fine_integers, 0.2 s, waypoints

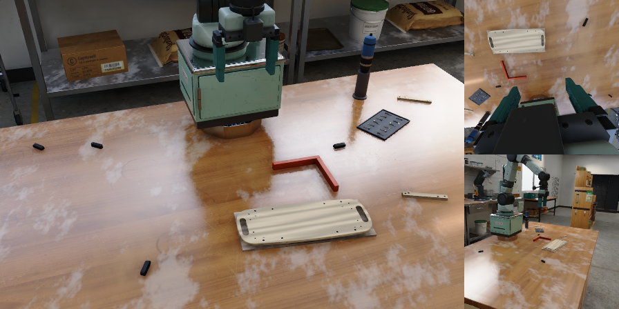R 374 -82 1122, 0 0 -100, 0 -100 0, 94. Camera 1178 -361 1541, -77 24 -59, 30 95 0
37431,-8173,112197,31404,28,-66,9400

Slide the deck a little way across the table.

37611,-7598,111597,31404,28,-66,5400
